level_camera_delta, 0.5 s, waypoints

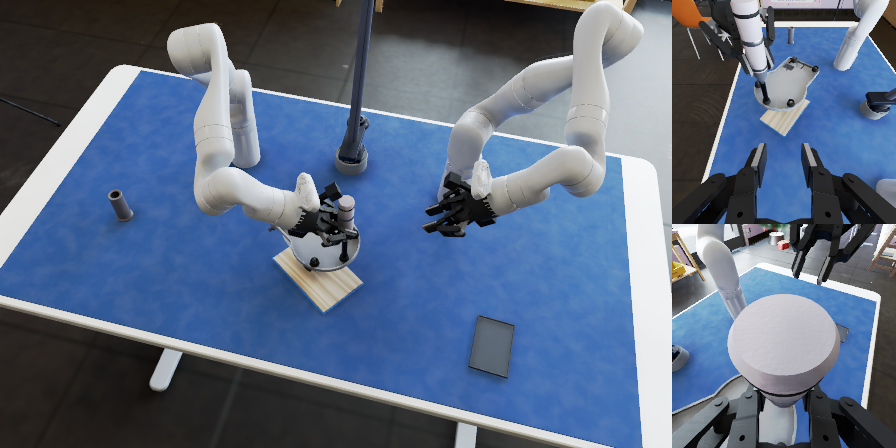R 33 984 708, 74 63 21, 28 0 -96, 35. L 230 959 714, -69 70 17, 24 0 97, 39. Camera 1309, 1 81 59, 100 -2 0

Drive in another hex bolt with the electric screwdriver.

R468476494500500500465 L500500500
